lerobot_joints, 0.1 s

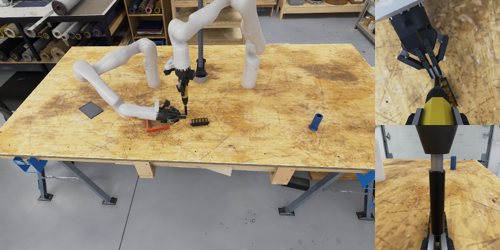R joints -41 88 -59 101 -12 40 121, 458 -83 77, -16 96 -25, 99 16 -1, 4. L joints 33 38 -23 64 14 80 50, 455 -60 256, 0 0 -100, -97 24 0, 31. Camera 1360 70 965, -68 -10 -73, -8 99 -5
{"right_j1.pos": -41.4, "right_j2.pos": 87.7, "right_j3.pos": -59.1, "right_j4.pos": 100.9, "right_j5.pos": -11.5, "right_j6.pos": 39.8, "right_j7.pos": 120.9, "right_grip.pos": 4, "left_j1.pos": 33.0, "left_j2.pos": 38.3, "left_j3.pos": -23.2, "left_j4.pos": 64.5, "left_j5.pos": 14.2, "left_j6.pos": 80.1, "left_j7.pos": 49.8, "left_grip.pos": 36}

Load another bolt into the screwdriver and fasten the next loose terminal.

{"right_j1.pos": -41.4, "right_j2.pos": 87.8, "right_j3.pos": -59.1, "right_j4.pos": 100.9, "right_j5.pos": -11.5, "right_j6.pos": 39.8, "right_j7.pos": 120.9, "right_grip.pos": 0, "left_j1.pos": 32.8, "left_j2.pos": 38.1, "left_j3.pos": -23.4, "left_j4.pos": 64.5, "left_j5.pos": 14.0, "left_j6.pos": 80.0, "left_j7.pos": 50.0, "left_grip.pos": 24}
